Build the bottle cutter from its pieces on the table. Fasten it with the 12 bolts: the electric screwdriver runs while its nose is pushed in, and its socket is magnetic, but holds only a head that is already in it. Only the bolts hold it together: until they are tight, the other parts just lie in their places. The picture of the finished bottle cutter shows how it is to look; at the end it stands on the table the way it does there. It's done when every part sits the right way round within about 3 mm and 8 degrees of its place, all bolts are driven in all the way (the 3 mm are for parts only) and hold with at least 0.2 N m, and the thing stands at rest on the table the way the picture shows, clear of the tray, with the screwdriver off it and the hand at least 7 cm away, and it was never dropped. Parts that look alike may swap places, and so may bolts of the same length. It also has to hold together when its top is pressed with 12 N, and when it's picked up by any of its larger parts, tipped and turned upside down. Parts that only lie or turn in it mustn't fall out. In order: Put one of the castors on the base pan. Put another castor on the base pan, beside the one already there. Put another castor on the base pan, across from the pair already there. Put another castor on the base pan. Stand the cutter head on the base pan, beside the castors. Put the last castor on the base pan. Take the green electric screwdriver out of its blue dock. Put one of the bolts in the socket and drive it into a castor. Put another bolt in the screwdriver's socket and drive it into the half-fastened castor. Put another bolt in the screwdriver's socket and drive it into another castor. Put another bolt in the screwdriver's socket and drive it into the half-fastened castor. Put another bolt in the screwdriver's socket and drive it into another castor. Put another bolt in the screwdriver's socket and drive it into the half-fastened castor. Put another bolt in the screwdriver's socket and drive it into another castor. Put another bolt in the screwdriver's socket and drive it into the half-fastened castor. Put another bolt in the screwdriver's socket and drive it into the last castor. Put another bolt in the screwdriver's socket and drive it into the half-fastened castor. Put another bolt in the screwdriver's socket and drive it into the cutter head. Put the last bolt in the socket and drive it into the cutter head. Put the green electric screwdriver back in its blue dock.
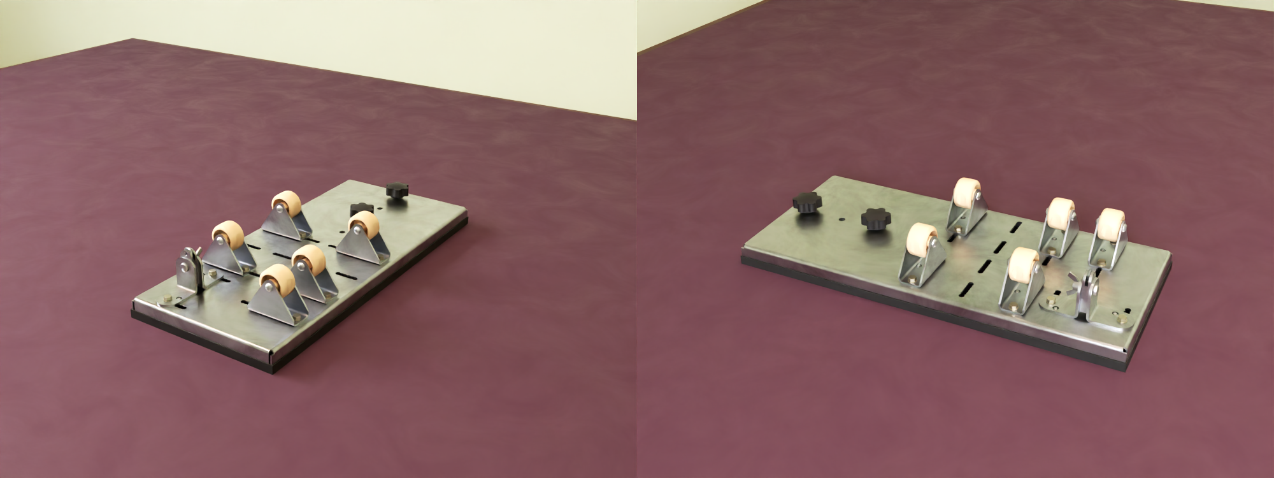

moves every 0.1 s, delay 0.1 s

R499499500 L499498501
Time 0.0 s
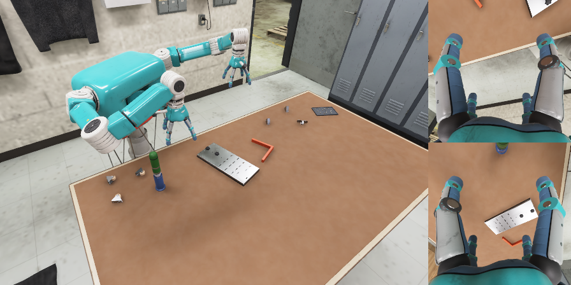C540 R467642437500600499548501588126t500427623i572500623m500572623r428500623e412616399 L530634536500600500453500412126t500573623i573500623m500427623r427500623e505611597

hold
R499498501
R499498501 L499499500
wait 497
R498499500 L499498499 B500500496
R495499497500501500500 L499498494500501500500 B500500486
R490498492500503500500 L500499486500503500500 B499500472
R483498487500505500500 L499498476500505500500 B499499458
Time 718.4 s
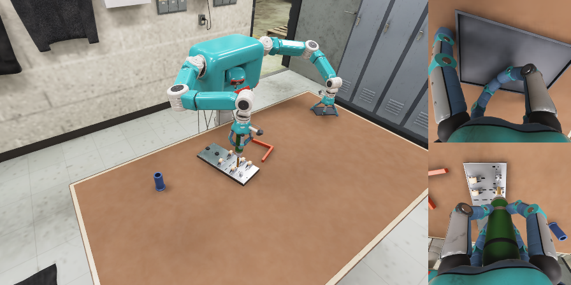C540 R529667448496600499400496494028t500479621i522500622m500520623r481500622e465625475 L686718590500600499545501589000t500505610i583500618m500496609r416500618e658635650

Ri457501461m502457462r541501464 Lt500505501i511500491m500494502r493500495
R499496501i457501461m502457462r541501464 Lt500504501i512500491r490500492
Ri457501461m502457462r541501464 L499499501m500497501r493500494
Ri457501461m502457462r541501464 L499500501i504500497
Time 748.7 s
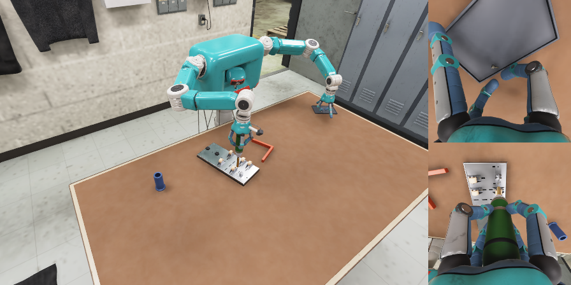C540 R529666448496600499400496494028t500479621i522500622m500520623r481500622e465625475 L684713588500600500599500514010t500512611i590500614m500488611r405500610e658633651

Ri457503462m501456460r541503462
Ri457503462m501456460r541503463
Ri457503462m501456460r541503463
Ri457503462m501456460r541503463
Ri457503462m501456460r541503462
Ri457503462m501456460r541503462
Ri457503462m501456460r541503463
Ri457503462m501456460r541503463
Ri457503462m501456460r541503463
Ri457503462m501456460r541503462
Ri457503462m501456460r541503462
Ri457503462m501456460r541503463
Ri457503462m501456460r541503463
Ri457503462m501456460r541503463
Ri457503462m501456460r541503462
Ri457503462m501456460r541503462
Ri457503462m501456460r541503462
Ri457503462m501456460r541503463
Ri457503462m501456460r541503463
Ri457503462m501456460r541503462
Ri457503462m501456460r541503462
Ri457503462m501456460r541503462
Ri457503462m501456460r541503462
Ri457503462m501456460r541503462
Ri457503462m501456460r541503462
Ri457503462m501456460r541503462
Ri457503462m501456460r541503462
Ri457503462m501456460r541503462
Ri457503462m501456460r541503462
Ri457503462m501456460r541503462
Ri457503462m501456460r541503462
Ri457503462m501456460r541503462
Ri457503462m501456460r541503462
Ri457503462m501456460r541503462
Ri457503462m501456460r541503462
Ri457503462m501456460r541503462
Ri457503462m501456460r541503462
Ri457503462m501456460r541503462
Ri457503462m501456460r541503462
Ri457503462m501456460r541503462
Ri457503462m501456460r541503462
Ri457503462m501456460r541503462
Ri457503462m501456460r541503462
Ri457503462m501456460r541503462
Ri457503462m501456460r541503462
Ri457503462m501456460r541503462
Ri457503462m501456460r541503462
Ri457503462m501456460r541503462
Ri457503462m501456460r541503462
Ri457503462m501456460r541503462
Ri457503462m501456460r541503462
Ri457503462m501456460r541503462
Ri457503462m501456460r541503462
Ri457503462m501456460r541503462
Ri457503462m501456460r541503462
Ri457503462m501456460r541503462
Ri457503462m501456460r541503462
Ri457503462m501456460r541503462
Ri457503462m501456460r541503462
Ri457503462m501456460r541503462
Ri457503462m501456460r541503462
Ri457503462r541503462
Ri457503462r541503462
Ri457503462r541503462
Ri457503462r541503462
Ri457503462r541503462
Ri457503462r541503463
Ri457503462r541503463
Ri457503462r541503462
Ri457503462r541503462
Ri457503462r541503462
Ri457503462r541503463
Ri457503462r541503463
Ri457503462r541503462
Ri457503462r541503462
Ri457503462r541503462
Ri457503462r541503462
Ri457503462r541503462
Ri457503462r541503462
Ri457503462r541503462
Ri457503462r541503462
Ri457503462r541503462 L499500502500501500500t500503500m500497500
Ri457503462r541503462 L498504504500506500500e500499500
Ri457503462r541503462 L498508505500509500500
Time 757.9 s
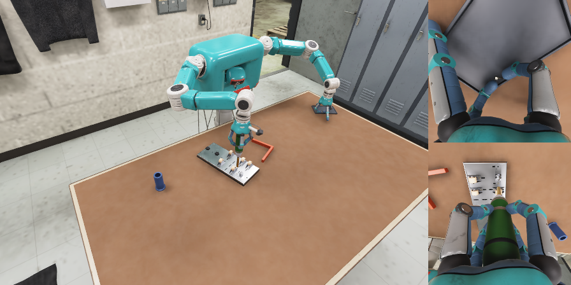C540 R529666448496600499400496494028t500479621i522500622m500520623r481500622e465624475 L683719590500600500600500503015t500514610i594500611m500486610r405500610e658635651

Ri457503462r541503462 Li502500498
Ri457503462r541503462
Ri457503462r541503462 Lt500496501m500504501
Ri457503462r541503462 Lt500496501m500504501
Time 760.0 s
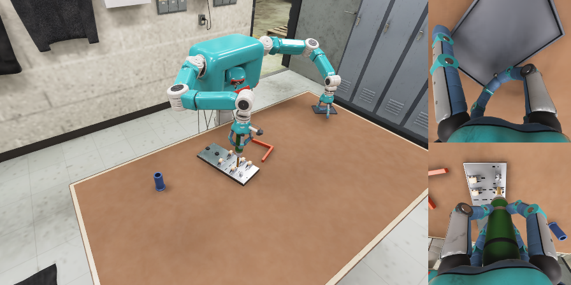C540 R529666448496600499400496494028t500479621i522500622m500520623r481500622e465624475 L683714590500600500600500503000t500505611i585500618m500494611r419500619e658632652

Ri457503462r541503462 L500494500i496500502
Ri457503462r541503462 Lr503500501
Ri457503462r541503462 Li498500501
Ri457503462r541503462 Li497500501r501500500
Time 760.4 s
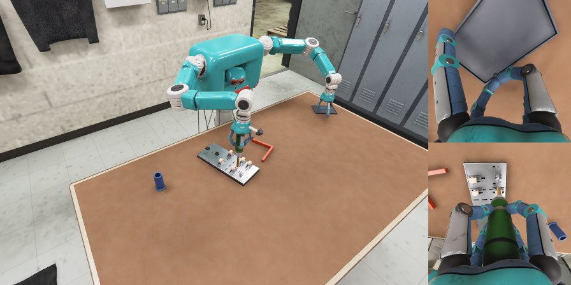C540 R529666448496600499400496494028t500479621i522500622m500520623r481500622e465624475 L683712590500600500600500503000t500505611i581500620m500494611r424500622e658631653

Ri457503462r541503462
Ri457503462r541503462 Li497500501
Ri457503462r541503462 Li497500501
Ri457503462r541503462
Ri457503462r541503462
Ri457503462r541503462
Ri457503462r541503462
Ri457503462r541503462
Ri457503462r541503462
Ri457503462r541503462
Ri457503462r541503462
Ri457503462r541503462
Rt500528482i457503462r541503462
Ri457503462r541503462
Ri457503462r541503462
Ri457503462r541503462
Ri457503462r541503462
Ri457503462r541503462
Ri457503462r541503462
Ri457503462r541503462
Ri457503462r541503462
Ri457503462r541503462
Ri457503462r541503462
Ri457503462m500456459r541503462
Ri457503462r541503462
Ri457503462r541503462
Ri457503462r541503462
Ri457503462r541503462
Ri457503462r541503462
Ri457503462r541503462
Ri457503462r541503462
Ri457503462r541503462
Ri457503462r541503462 L499498501500501500500
R499491501501502499500i457503462r541503462 L494498498498508501500
R499484501503505498500i457503462r541503462 L488497495497518502500
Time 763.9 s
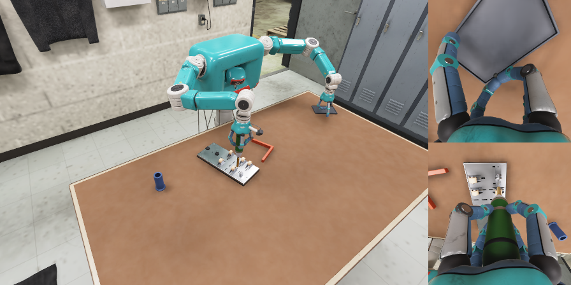C540 R529666448496600499400496494028t500479621i522500622m500520623r481500622e465624475 L683712590500600500600500501000t500505611i575500622m500494611r425500622e658631652

R501478503505509496500i457503462r541503462 L481495491495529502500t500495496
R505478506506512496500i457503462r541503462 L476494488493538502500
R512483514508515496500i457503462r541503462 L472494486492544502500
R521490523510517495500i457503462r541503462 L470493485491546501500
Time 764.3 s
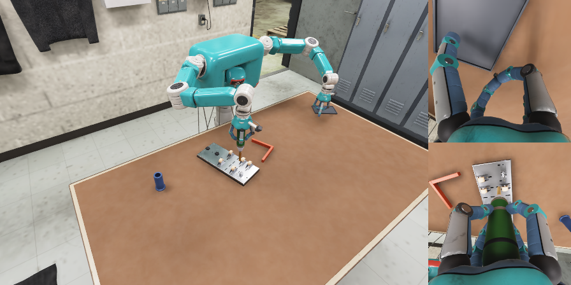C540 R531659450502600507400501509028t500479621i522500622m500520623r481500622e465622475 L674711585495600493589501455000t500505611i575500622m500494611r425500622e658631654

R525495527511517495500i457503462r541503462 L470493484490547500500
R525497529511517496500i457503462r541503462 L469493485488548498500
R525497529511517497500i457503462r541503462 L469493485487547497500e500499500
R526497529512517497500i457503462r541503462 L470492485487547496500
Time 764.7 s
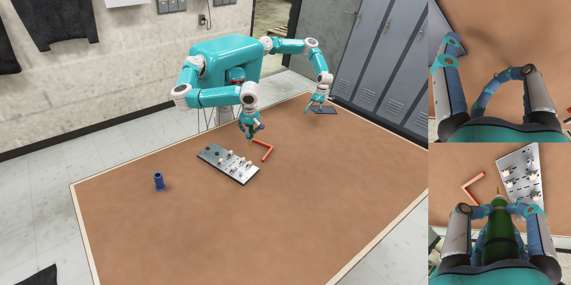C540 R542658462512597521406504535028t500479621i522500622m500520623r481500622e470624475 L661709577488598483539489408000t500505611i575500622m500494611r425500622e658632654

R525497529513516498500i457503462r541503462 L470492484486547495500
R525498529513516499500i457503462r541503462 L469493484485546494500
R525497530513516499500i457503462r541503462 L469494484484546492500
R525497530514516499500i457503462r541503462 L469494484483546491500
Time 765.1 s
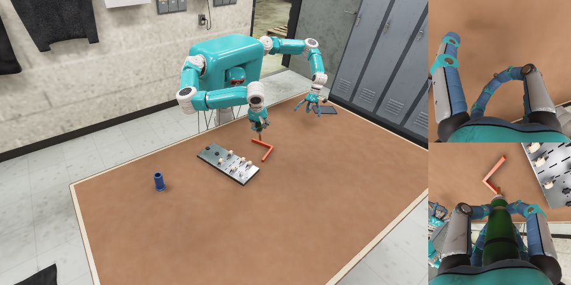C540 R554658475521591535418497557028t500479621i522500622m500520623r481500622e475628475 L648706570481594473471468410000t500505611i575500622m500494611r425500622e658633654

R525498530515516500500i457503462r541503462 L469493484482545490500
R526498529515515501500i457503462r541503462 L468493483482544489500
R526497530515514501500i457503462r541503462 L469494484481543488500e501506491
R526497530515514502500i457503462r541503462 L469493484480543487500
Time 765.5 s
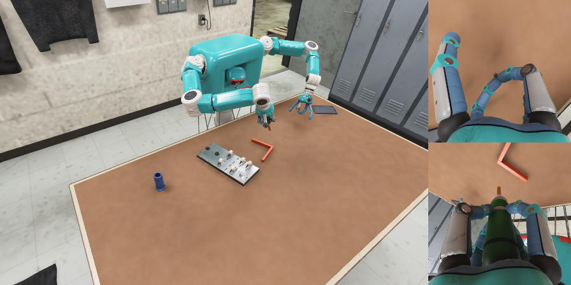C540 R566658487531582548433483572028t500479621i522500622m500520623r481500622e480632476 L634704562474590464418460459000t500505611i575500622m500494611r425500622e658636651

R525497530515514503500i457503462r541503462 L469493485479543486500
R524496529515513502500i457503462r541503462 L470492485478541485500
R521498526514511502500i457503462r541503462 L470493486478539484500
R518499521512509502500i457503462r541503462 L470494485479538484500
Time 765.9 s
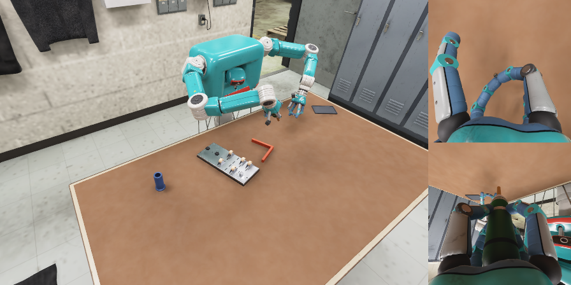C540 R577658500539571558449464578028t500479621i522500622m500520623r481500622e486637477 L621701555467583455406478527000t500505611i575500622m500494611r425500622e658639648

R513499516509506502500i457503462r541503462 L475495487482531486500
R509498512507504502500i457503462r541503462 L481495490485524488500
R506497508504503501500i457503462r541503462 L487496494489516491500
R504497505503503500500i457503462r541503462 L491497496493510495500
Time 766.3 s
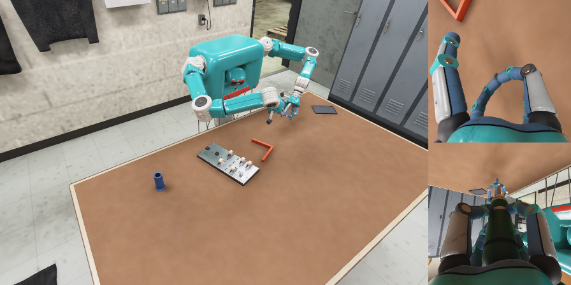C540 R583658507542565564458452577028t500479622i522500622m500520623r481500622e490640478 L611700550463578450425507566000t500505611i575500622m500494611r425500622e657643643

R502498504i457503462r541503462 L494498499496506497500
R501498503501501500500i457503462r541503462 L497498500497504498500
Ri457503462r541503462 Lm500510492
Ri457503462r541503462
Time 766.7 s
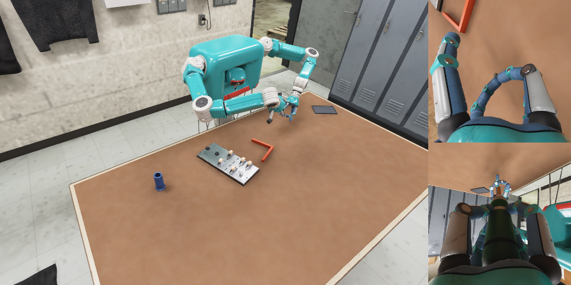C540 R584658508543564564460450577028t500479622i522500622m500520623r481500622e491641479 L609699549462576448432514572000t500505611i575500622m500494611r425500622e657644642

Ri457503462r541503462 L499499500
Ri457503462r541503462
Ri457503462r541503462
Ri457503462r541503462 L500498501
Ri457503462r541503462
Ri457503462r541503462
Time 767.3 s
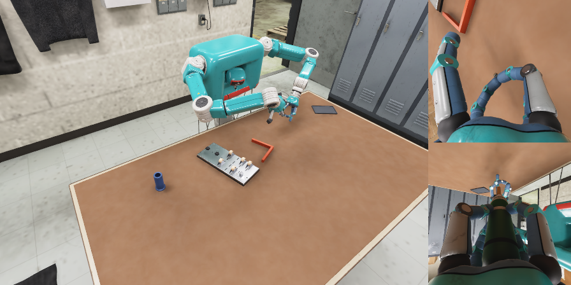C540 R584658508543564564460450577028t500479622i522500622m500520623r481500622e491641479 L609699549462576448431514571000t500505611i575500622m500494611r425500622e657644642

Ri457503462r541503462
Ri457503462r541503462
Ri457503462r541503462
Ri457503462r541503462
Ri457503462r541503462
Ri457503462r541503462
Ri457503462r541503462
Ri457503462r541503462
Ri457503462r541503462 L499498500
R499498501502501502500i457503462r541503462 L497493494e500495492
R499498501503504504500i457503462r541503462 L494487487
R499497501504507506500i457503462r541503462 L491481481
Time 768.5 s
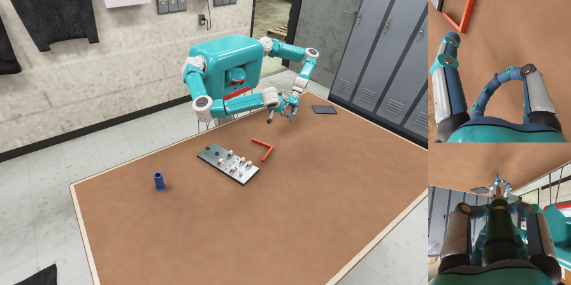C540 R584658508543564564461449577028t500479622i522500622m500520623r481500622e491641479 L608699548462576448431514571000t500505611i575500622m500494611r425500622e657643640

R499497501505508507500i457503462r541503462 L489479479
R499496501506507507500i457503462r541503462 L489478478
R499497500505506506500i457503462r541503462 L490480480
R499497500503505504500i457503462r541503462 L492485485
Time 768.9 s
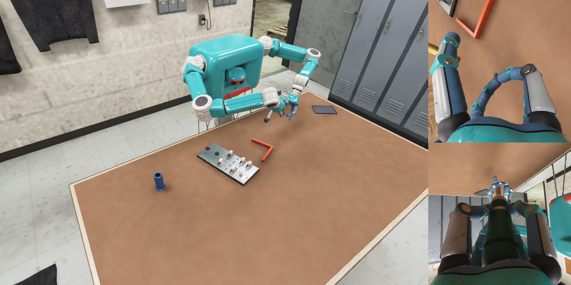C540 R584658508543563564474440576028t500479622i522500622m500520623r481500622e490640478 L604691538462576448431514571000t500505611i575500622m500494611r425500622e657641631

R499497501502503502500i457503462r541503462 L494489490
R499497501501502501500i457503462r541503462 L497493494
R499498501i457503462r541503462 L498496497
Ri457503462r541503462 L499497499
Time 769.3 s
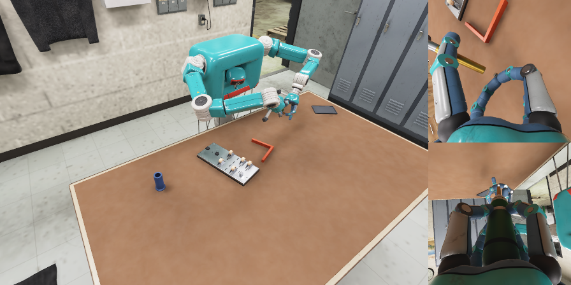C540 R584658508544563564481436575028t500479622i522500622m500520623r481500622e490640478 L602686533462576448431514571000t500505611i575500622m500494611r425500622e656640625

Ri457503462r541503462
Ri457503462r541503462
Ri457503462r541503462
Ri457503462r541503462
Ri457503462r541503462
Ri457503462r541503462
Ri457503463m500456460r541503463
Ri457503463r541503463
Ri457503462r541503462
Ri457503462r541503462
Ri457503462r541503462
Ri457503462r541503462
Ri457503462r541503462
Ri457503462r541503462
Ri457503462r541503462
Ri457503462r541503462
Ri457503462r541503462
Ri457503462r541503462
Ri457503463r541503462
Ri457503463r541503462
Ri457503462r541503462
Ri457503462r541503462
Ri457503462r541503462
Ri457503463r541503462
Ri457503463r541503462 L499498501
Ri457503462r541503462 L497495499
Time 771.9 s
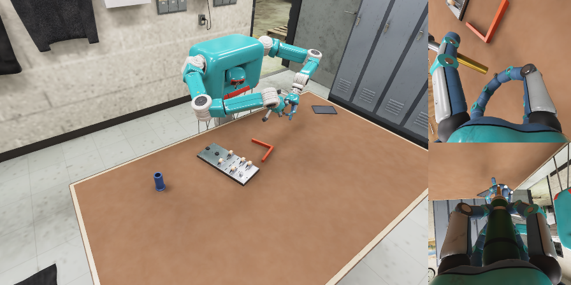C540 R584658508544563564482436575028t500479622i522500622m500520623r481500622e490640478 L602686533462576448431514571000t500505611i575500622m500494611r425500622e656640625

Ri457503462r541503462 L496493498
Ri457503462r541503462 L497493498
Ri457503462r541503462 L498495499
Ri457503462r541503462 L498496500
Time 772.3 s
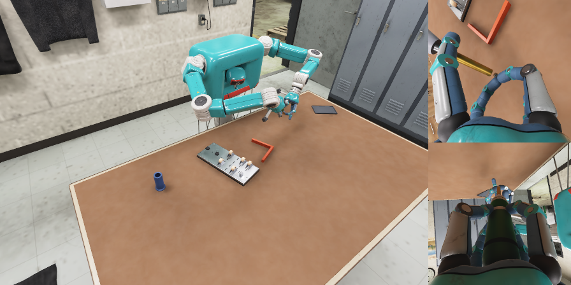C540 R584658508544563564482436575028t500479622i522500622m500520623r481500622e490640478 L601684532462576448431514571000t500505611i575500622m500494611r425500622e656639623

Ri457503462r541503462 L498497500
Ri457503462r541503462
Ri457503462r541503462 L499498500
Ri457503462r541503462 L499498499
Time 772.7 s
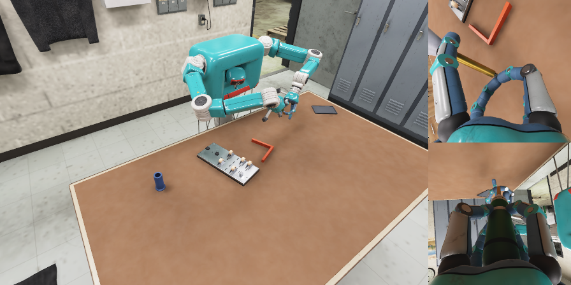C540 R584658508544563564482436575028t500479622i522500622m500520623r481500622e490640478 L601683531462576448431514571000t500505611i575500622m500494611r425500622e656639623

Rt500529481i457503462r541503462
Ri457503462r541503462 L500498500
Ri457503462r541503462
Ri457503462r541503462 L500498500
Ri457503462r541503462
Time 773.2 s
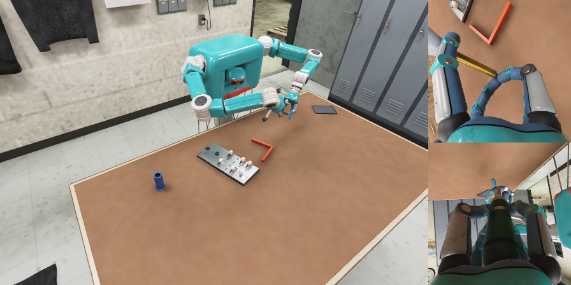C540 R584658508544563564482436575028t500479622i522500622m500520623r481500622e490640478 L601683531462576448431514571000t500505611i575500622m500494611r425500622e656639622

Ri457503462r541503462
Ri457503462r541503462 L499498501
Ri457503462r541503462
Ri457503462r541503462
